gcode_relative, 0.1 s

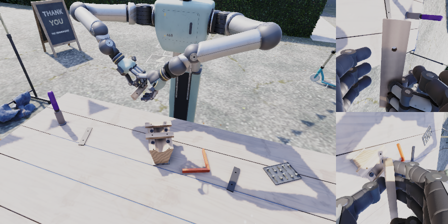R 453 -92 316, 0 71 -70, 1 70 71, 5, tips 0 -15 144, 23 8 146, 0 9 146, -23 9 146. L 498 -78 311, 1 -75 -66, 0 -66 75, 58, tips 0 39 145, 23 -37 146, 0 -37 146, -23 -37 146. Base. Camera 1225 291 807, -75 -24 -61, -32 95 3

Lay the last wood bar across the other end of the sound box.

T1 G91 G1 X0.0 Y0.0 Z0.0 A0.0 B0.0 C0.0 S0.0
T2 G91 G1 X0.0 Y0.0 Z0.0 A0.0 B0.0 C0.0 S52.4
T2 M100 (thumb) 0.0 -3.6 0.0
T2 M100 (index) 0.0 3.0 0.0
T2 M100 (middle) 0.0 3.2 0.0
T2 M100 (ring) 0.0 3.2 0.0
